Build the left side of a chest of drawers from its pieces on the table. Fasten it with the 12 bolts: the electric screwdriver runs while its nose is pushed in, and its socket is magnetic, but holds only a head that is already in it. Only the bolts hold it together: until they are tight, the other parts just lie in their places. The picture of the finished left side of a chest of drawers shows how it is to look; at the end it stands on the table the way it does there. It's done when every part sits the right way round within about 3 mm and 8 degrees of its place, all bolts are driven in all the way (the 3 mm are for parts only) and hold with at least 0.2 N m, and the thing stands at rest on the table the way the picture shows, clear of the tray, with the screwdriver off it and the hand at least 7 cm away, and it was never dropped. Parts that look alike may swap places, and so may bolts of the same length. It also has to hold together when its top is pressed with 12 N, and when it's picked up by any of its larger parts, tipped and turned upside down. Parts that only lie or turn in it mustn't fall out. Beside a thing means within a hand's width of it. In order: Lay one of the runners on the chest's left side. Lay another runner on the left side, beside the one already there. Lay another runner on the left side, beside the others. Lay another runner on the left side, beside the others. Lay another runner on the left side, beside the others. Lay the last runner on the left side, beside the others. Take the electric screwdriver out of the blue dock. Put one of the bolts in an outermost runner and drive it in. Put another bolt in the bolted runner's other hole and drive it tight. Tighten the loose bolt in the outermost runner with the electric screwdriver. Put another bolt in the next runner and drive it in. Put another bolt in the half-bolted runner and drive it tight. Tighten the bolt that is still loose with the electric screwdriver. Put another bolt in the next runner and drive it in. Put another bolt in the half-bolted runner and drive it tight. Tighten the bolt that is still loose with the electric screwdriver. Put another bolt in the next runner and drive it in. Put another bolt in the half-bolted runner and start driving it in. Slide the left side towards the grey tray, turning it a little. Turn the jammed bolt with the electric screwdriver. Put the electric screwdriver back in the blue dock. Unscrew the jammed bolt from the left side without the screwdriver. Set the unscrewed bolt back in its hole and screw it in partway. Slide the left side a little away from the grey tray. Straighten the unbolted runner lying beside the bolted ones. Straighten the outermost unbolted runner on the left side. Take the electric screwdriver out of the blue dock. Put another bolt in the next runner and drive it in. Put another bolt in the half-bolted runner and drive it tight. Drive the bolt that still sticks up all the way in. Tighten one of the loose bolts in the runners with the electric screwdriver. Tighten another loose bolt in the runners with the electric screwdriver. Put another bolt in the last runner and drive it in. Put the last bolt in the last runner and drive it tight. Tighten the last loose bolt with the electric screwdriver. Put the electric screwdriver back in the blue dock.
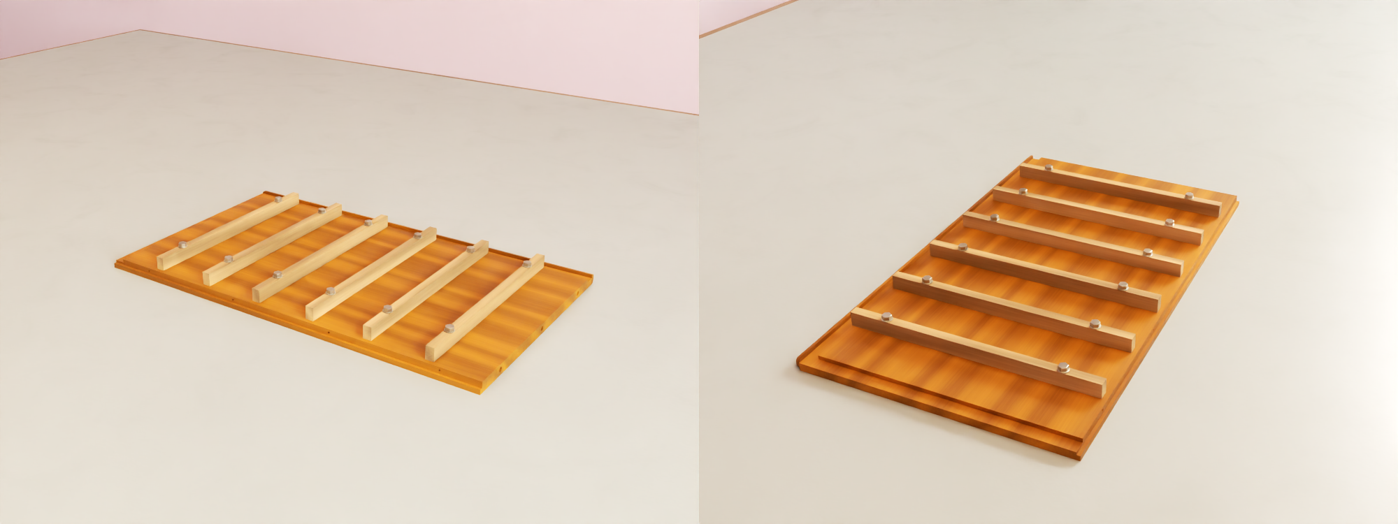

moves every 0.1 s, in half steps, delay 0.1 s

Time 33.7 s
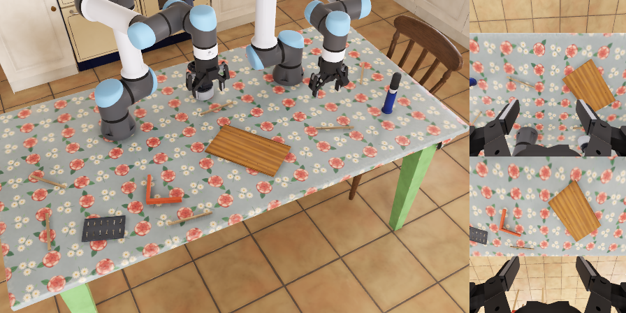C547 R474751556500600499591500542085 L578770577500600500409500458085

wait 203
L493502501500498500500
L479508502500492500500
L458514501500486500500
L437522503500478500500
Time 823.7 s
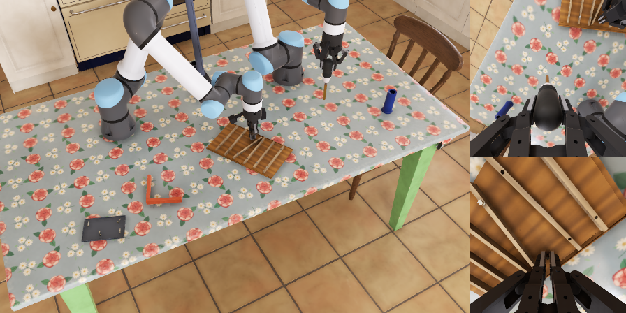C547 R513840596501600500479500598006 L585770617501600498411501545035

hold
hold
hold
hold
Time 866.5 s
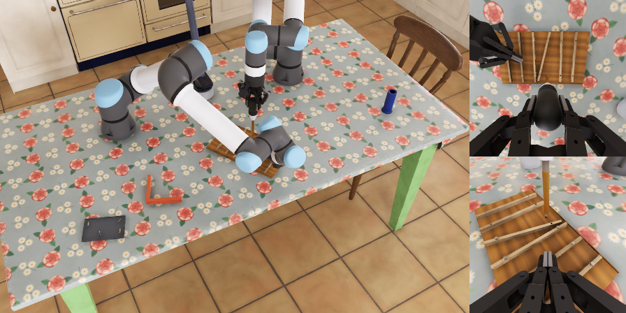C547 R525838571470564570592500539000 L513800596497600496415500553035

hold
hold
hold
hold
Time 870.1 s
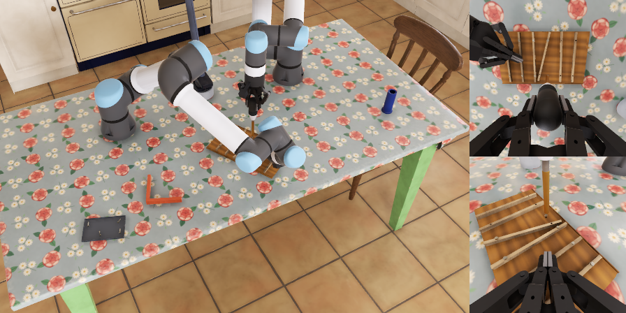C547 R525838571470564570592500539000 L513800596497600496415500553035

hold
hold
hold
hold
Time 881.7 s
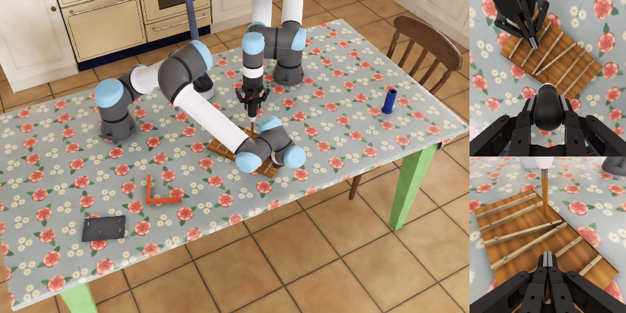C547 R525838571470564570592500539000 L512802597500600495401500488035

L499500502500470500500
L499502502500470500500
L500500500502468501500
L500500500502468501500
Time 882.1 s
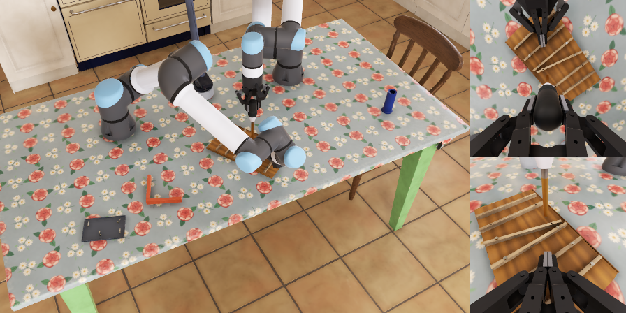C547 R525838571470564570592500539000 L512802597501600494406499465035

L500500500502468501500
L502500501502468501500
L502500501502474501500
hold
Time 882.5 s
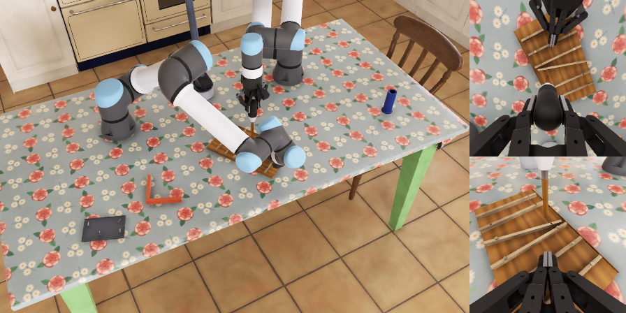C547 R525838571470564570592500539000 L512802596502600495418499443035

L499500502
hold
hold
hold
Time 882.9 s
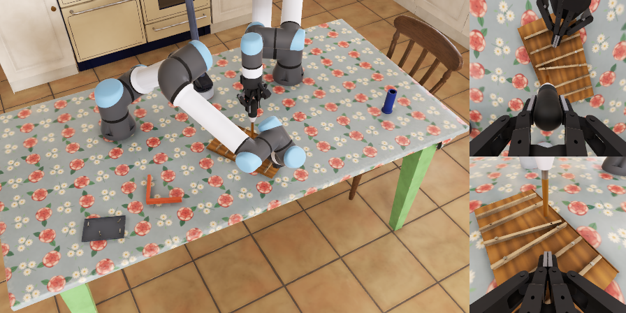C547 R525838571470564570592500539000 L512802597502600495421499439035

hold
hold
hold
hold
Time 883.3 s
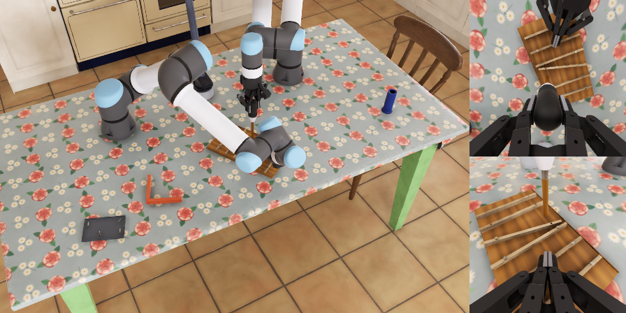C547 R525838571470564570592500539000 L512802597502600495421499439035

hold
hold
hold
hold
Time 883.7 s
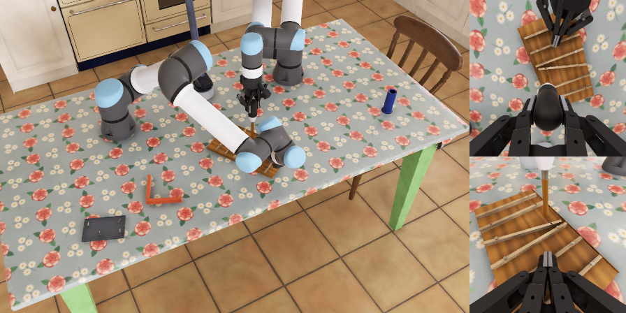C547 R525838571470564570592500539000 L512802597502600495421499439035

hold
hold
hold
hold
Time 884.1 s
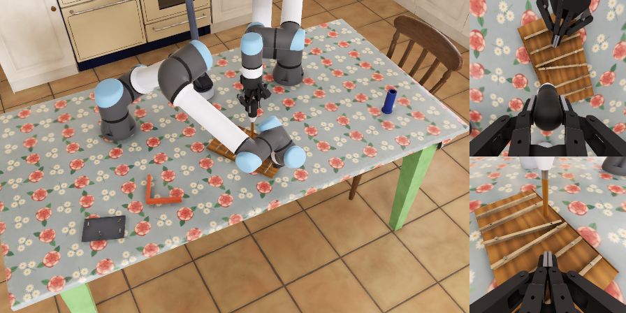C547 R525838571470564570592500539000 L512802597502600495421499439035

hold
hold
hold
hold
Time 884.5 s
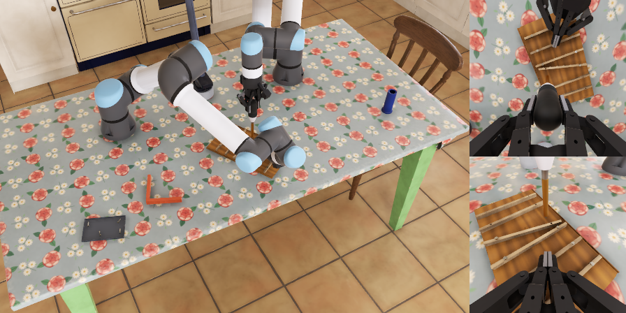C547 R525838571470564570592500539000 L512802597502600495421499439035

hold
hold
hold
hold
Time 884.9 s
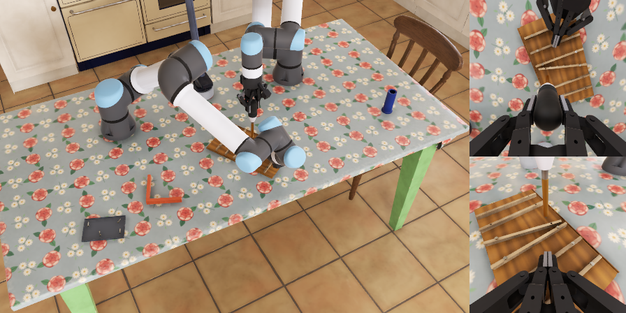C547 R525838571470564570592500539000 L512802597502600495421499439035

hold
hold
hold
hold
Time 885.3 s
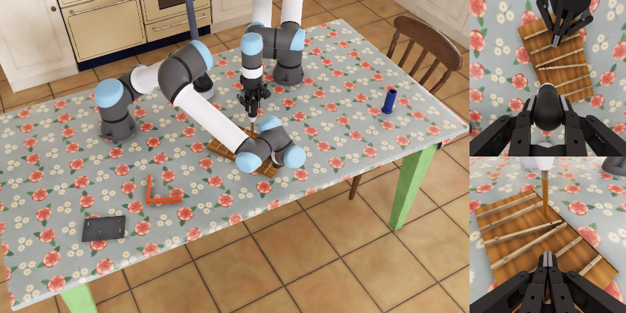C547 R525838571470564570592500539000 L512802597502600495421499439035

hold
hold
hold
hold
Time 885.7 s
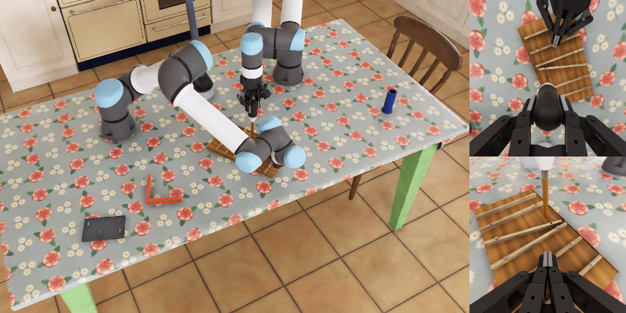C547 R525838571470564570592500539000 L512802597502600495421499439035

hold
hold
hold
hold
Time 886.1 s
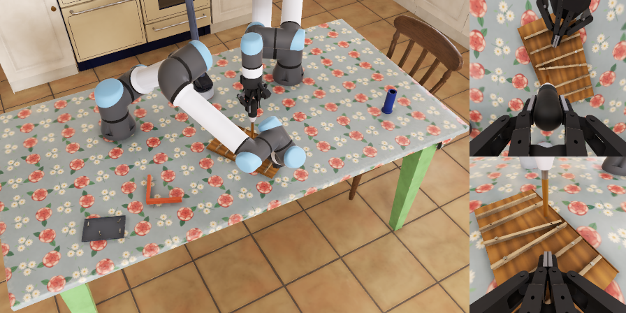C547 R525838571470564570592500539000 L512802597502600495421499439035

hold
hold
hold
hold
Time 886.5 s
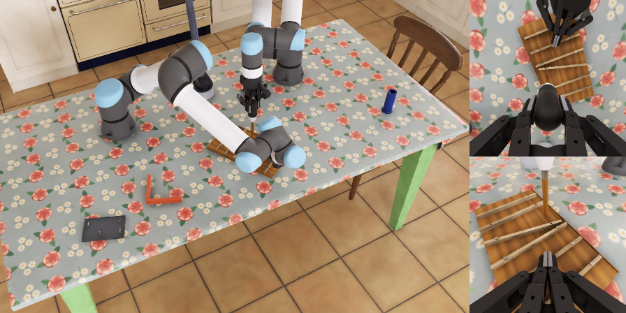C547 R525838571470564570592500539000 L512802597502600495421499439035

hold
hold
hold
hold
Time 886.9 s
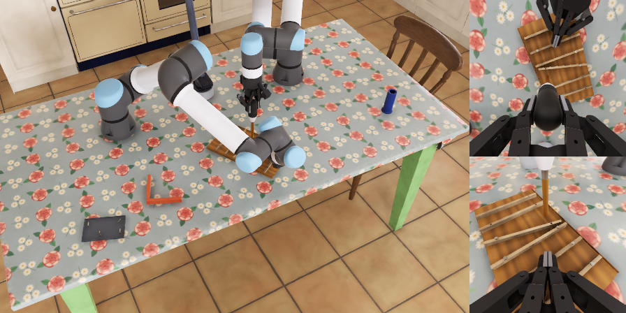C547 R525838571470564570592500539000 L512802597502600495421499439035

hold
L500500500502492501500
L500500500502480501500
L500500500502474501500
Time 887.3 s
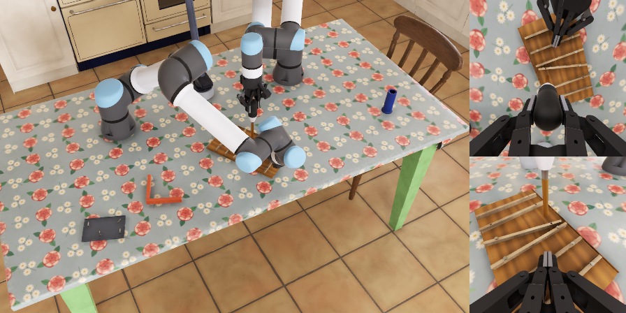C547 R525838571470564570592500539000 L512802597502600495422499437035

L499500502502474501500
L499500502502474501500
L500500500502472501500
L500500500502472501500
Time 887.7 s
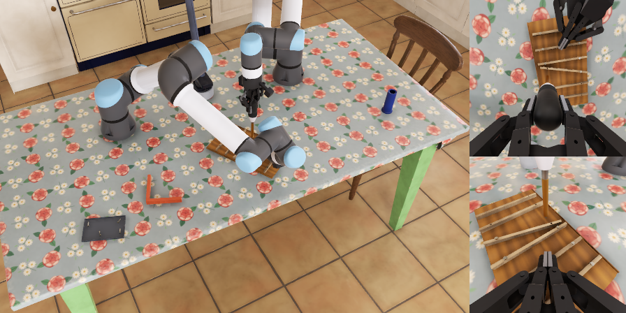C547 R525838571470564570592500539000 L512802597503600495436499423035

L499500502502474501500
L499500502502474501500
L500500500502472501500
L500500500502472501500
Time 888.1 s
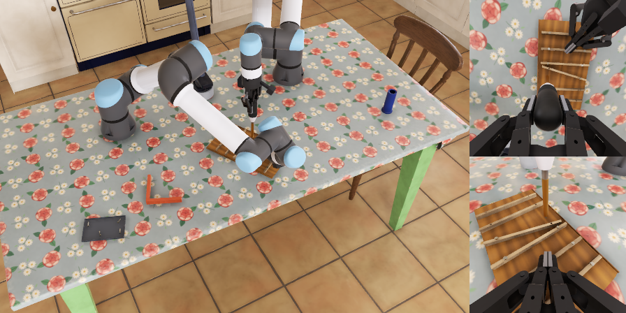C547 R525838571470564570592500539000 L512802597504600496454498411035

L500500500502472501500
L499500502502474501500
L499500502502474501500
L499500502502472501500
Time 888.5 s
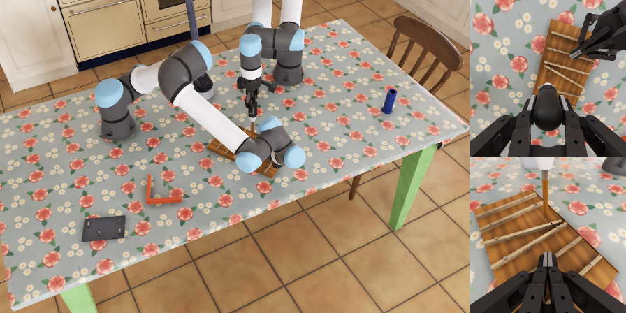C547 R525838571470564570592500539000 L512802596504600497473498404035

L500500500504472502500
L500500500504474502500
L499500502502474501500
L499500502502472501500
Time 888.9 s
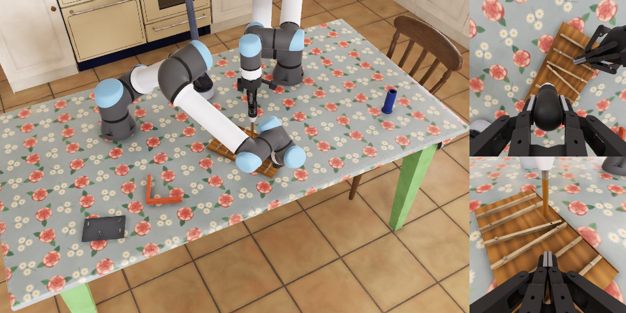C547 R525838571470564570592500539000 L512802596505600498494498400035

L499500502504472502500
L500500500504480502500
hold
hold
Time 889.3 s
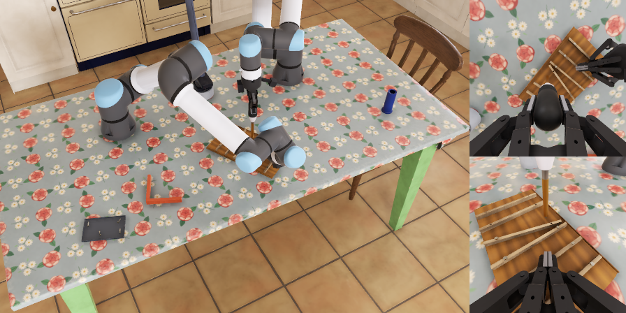C547 R525838571470564570592500539000 L512802596505600499513498401035

hold
hold
hold
hold
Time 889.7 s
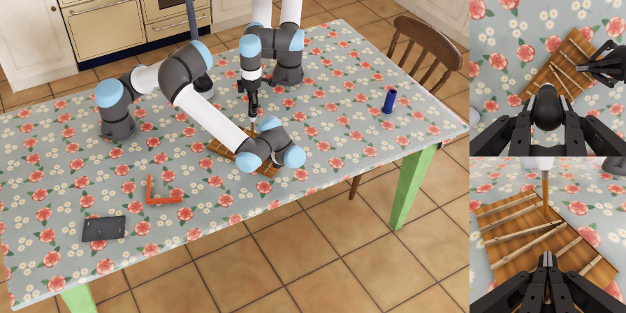C547 R525838571470564570592500539000 L512802596505600499514498401035

hold
hold
hold
hold
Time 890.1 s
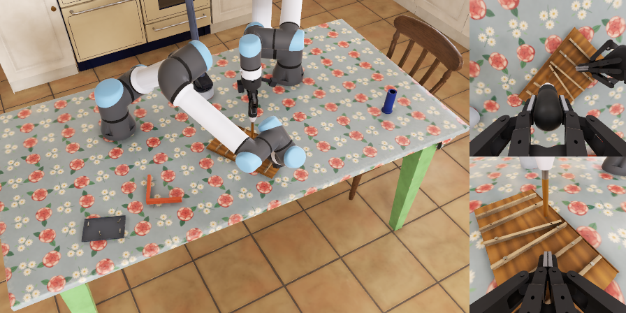C547 R525838571470564570592500539000 L512802596505600499514498401035

hold
hold
hold
hold
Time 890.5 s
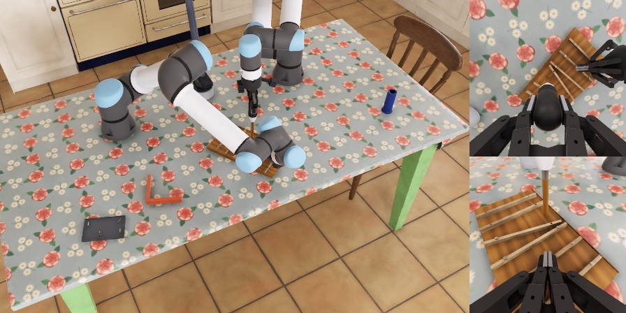C547 R525838571470564570592500539000 L512802596505600499514498401035

hold
hold
hold
hold
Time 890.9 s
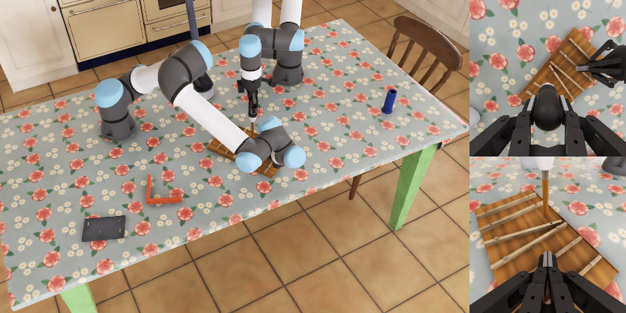C547 R525838571470564570592500539000 L512802596505600499514498401035

hold
hold
hold
hold
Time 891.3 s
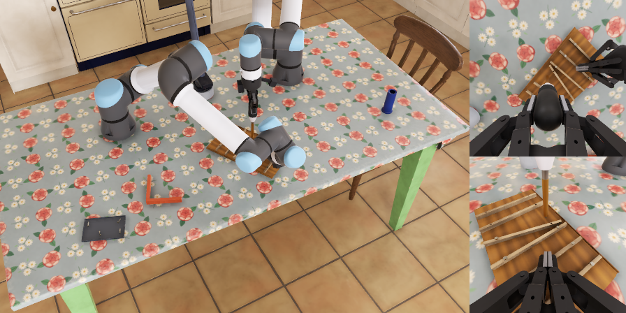C547 R525838571470564570592500539000 L512802596505600499514498401035

hold
hold
hold
hold
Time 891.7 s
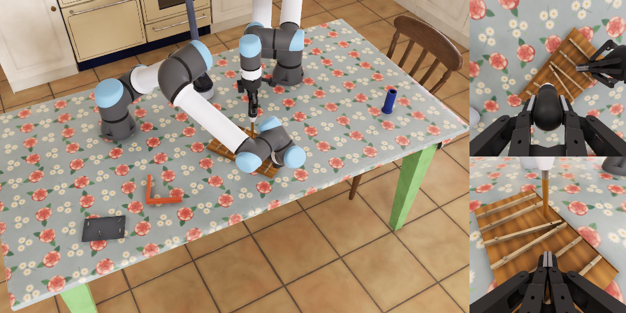C547 R525838571470564570592500539000 L512802596505600499514498401035

hold
hold
hold
hold
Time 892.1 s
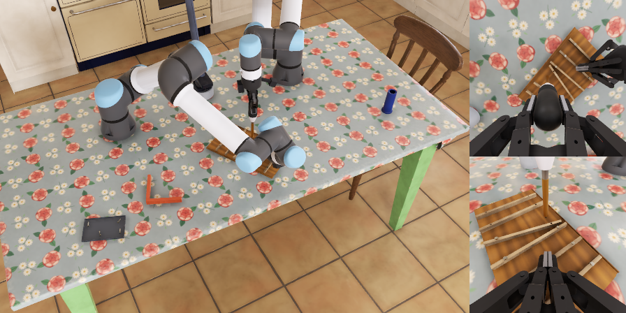C547 R525838571470564570592500539000 L512802596505600499514498401035

hold
hold
hold
hold
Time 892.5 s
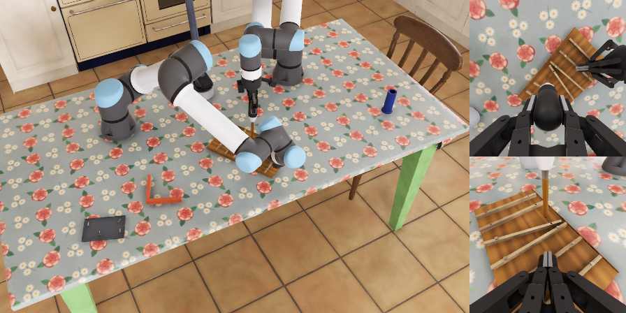C547 R525838571470564570592500539000 L512802596505600499514498401035

hold
hold
hold
hold
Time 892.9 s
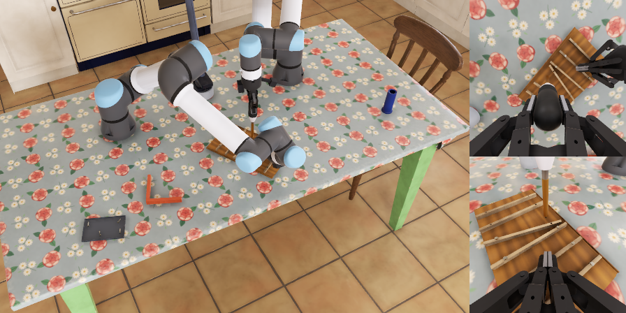C547 R525838571470564570592500539000 L512802596505600499514498401035

hold
hold
hold
hold
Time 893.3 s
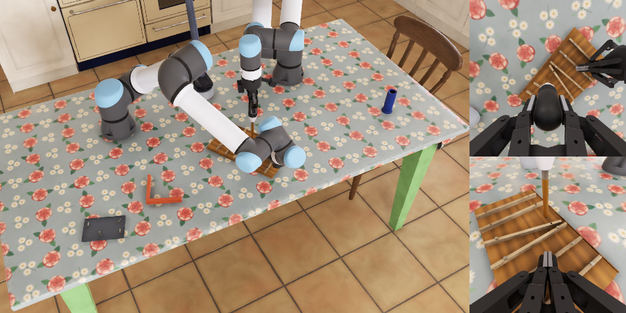C547 R525838571470564570592500539000 L512802596505600499514498401035

hold
hold
hold
hold
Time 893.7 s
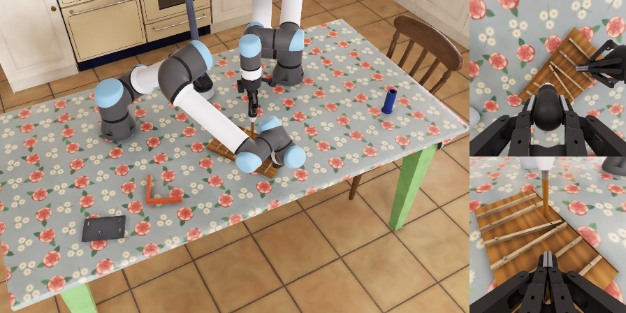C547 R525838571470564570592500539000 L512802596505600499514498401035

hold
hold
hold
hold
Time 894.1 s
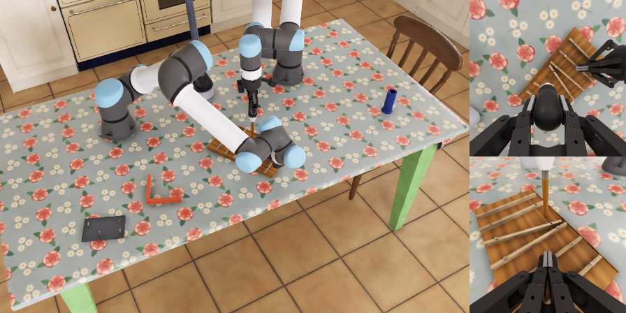C547 R525838571470564570592500539000 L512802596505600499514498401035

hold
hold
hold
hold
